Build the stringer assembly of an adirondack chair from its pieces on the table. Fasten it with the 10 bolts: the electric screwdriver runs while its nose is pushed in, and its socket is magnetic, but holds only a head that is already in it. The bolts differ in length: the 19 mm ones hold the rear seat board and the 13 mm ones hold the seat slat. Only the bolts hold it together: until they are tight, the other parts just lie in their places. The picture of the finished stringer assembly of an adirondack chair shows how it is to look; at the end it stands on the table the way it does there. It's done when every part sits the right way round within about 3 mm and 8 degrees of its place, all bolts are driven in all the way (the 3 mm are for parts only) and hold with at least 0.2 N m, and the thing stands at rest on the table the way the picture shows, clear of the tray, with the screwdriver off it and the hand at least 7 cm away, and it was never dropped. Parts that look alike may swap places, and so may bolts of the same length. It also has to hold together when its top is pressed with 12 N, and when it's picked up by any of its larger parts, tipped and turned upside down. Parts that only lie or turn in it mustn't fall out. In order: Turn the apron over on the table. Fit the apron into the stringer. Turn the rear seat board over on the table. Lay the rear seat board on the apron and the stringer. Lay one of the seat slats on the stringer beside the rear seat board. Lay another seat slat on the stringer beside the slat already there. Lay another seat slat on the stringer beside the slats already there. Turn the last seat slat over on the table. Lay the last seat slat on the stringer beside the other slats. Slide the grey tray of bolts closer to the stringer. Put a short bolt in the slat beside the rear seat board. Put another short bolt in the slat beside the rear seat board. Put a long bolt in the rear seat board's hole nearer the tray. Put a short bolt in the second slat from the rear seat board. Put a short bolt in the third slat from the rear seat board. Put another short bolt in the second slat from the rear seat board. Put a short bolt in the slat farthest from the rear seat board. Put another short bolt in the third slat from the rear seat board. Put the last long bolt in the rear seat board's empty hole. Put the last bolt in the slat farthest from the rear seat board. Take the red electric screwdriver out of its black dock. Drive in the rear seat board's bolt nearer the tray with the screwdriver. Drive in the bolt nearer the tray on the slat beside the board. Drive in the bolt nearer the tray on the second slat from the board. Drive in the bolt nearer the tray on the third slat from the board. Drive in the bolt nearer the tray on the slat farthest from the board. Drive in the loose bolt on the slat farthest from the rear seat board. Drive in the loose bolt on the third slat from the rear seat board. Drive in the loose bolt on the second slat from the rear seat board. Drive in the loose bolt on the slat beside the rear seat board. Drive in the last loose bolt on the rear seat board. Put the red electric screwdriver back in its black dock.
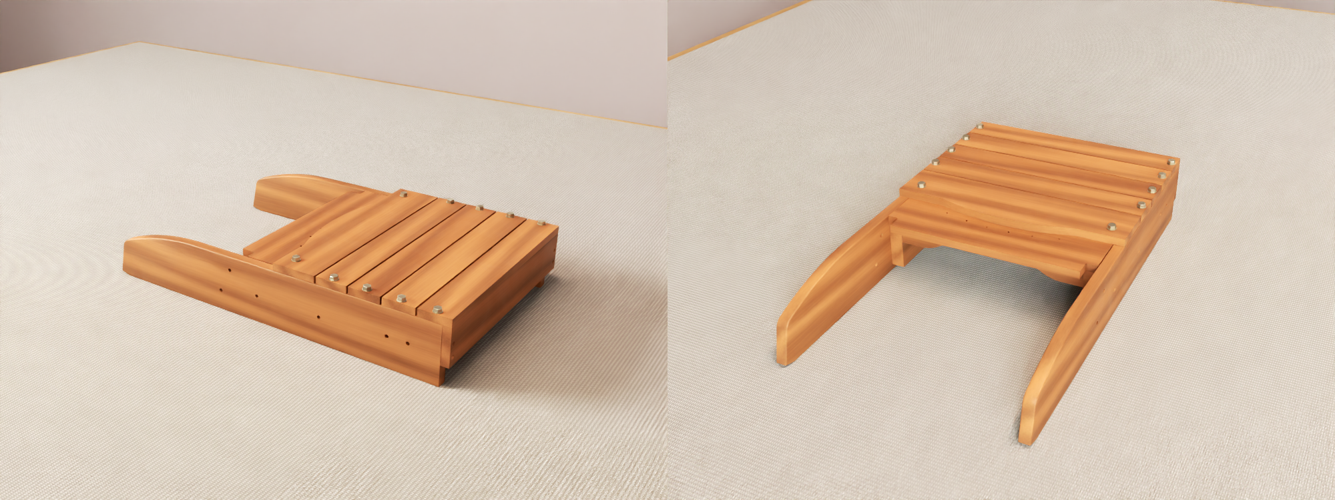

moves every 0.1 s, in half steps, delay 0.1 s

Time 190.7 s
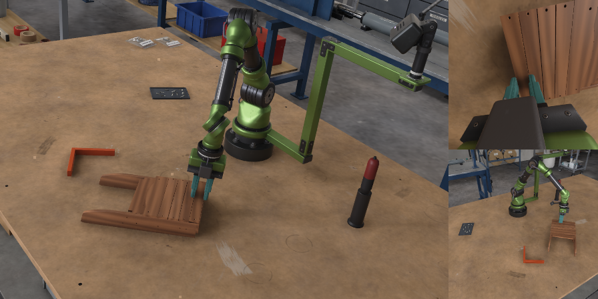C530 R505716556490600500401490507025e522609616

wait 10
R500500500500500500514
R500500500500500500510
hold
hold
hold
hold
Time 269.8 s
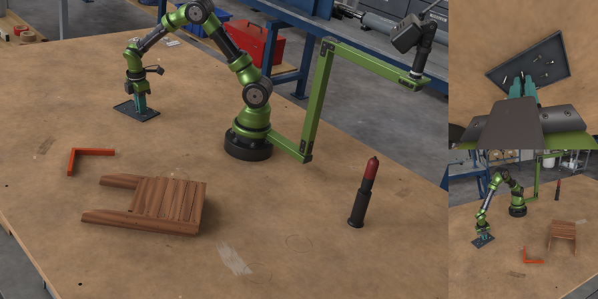C530 R446727696514598510442500581011e491619666

R500506500
R500506500500500500489
hold
hold
hold
hold
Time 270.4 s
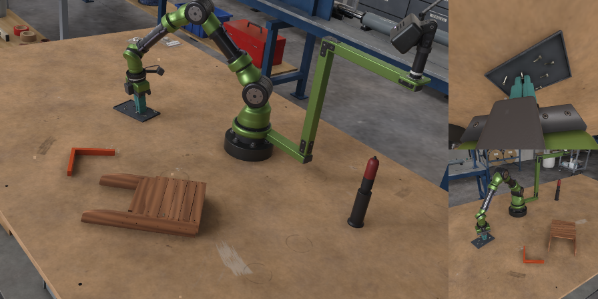C530 R446728696514598510442500581006e491620666

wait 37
R500496500502502498500
R500464498505508495500
R501432492506514491500
R505418479508522485500
R512424461509526481500
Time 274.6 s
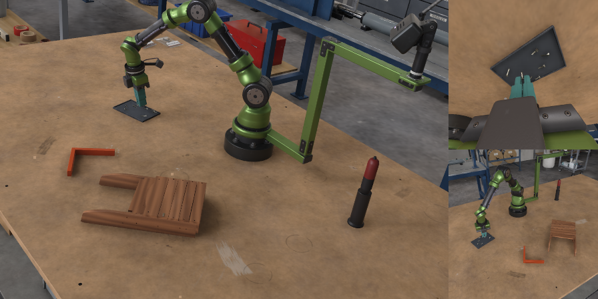C530 R447714693524596513453500588006e493616662

R517444442509530479500
R520468426510530477500
R521486418508530477500
R520494416506530477500
R520494412506530477500
